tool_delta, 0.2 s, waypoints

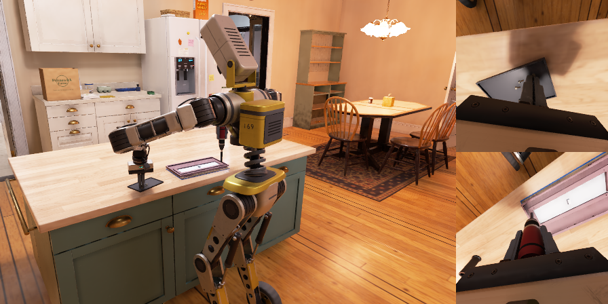R -25 442 1700, 0 100 0, -94 0 -35, 35. L -401 604 1378, -3 100 8, -94 0 -35, 2. Base. Camera 620, 1 30 95, 100 -2 0

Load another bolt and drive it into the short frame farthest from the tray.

R499501500500500500465 L500500501500500500499 B500500500
